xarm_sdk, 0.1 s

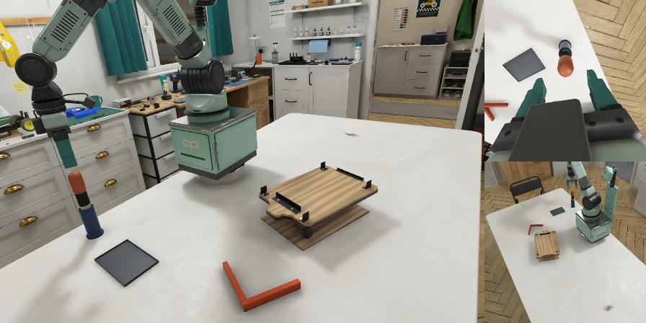R -83 -481 247, 0 0 -100, -94 34 0, 70. Camera 717 -763 517, -57 71 -41, 80 59 -8
arm.set_servo_cartesian([-82.5, -480.8, 247.0, -179.9, -0.1, -110.1])
arm.set_gripper_position(633)

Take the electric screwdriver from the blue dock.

arm.set_servo_cartesian([-82.5, -480.9, 229.0, -179.9, -0.1, -110.1])
arm.set_gripper_position(525)
